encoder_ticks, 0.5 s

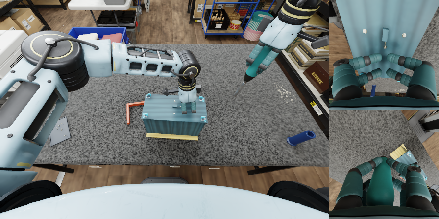R joints 103 61 -80 103 -80 108 88, 455 -285 1158, 2 0 -100, -71 70 -2, 6, tips 22 -11 128, 19 12 129, -19 4 126, -19 -8 127. L joints 95 1 -108 80 -79 65 78, 439 -101 953, 0 -16 -99, 100 2 0, 8, tips 19 12 109, 19 -12 109, -19 -12 110, -19 12 110. Torso joints 749. Base. Head 0 58. Camera 124 -2 1435, 53 0 -85, 0 -100 0
3219,2743,1134,3220,1139,3276,3054,6,22,-11,128,19,12,129,-19,4,126,-19,-8,127,3133,2060,822,2962,1145,2784,2933,8,19,12,109,19,-12,109,-19,-12,110,-19,12,110,749,0,0,2048,2049,2708

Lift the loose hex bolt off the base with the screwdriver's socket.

3220,2743,1134,3220,1139,3277,3054,0,18,8,118,19,-20,107,-19,-20,109,-19,18,109,3119,2071,811,2972,1130,2766,2907,8,19,12,109,19,-11,109,-19,-11,110,-19,12,109,750,0,0,2048,2048,2708
